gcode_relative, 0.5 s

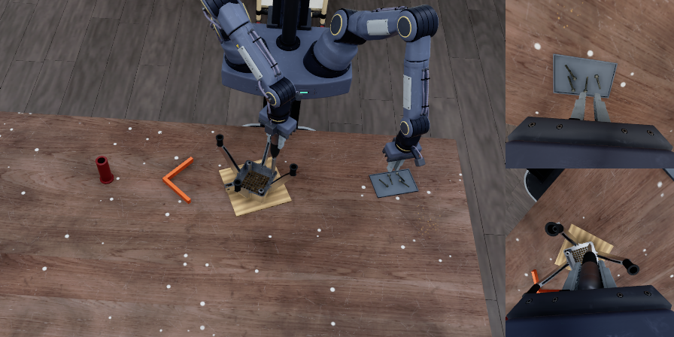R 459 -26 221, 0 0 -100, 57 82 0, 31. L 421 379 76, 0 -8 -100, 32 -94 7, 15. Base. Camera 1623 -53 1661, -59 -2 -81, -7 100 2

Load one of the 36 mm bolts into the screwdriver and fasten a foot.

T1 G91 G1 X0.2 Y-1.0 Z-6.6 A0.0 B0.0 C0.0 S0.0
T2 G91 G1 X-0.2 Y3.0 Z-39.3 A3.4 B0.0 C-2.6 S14.7
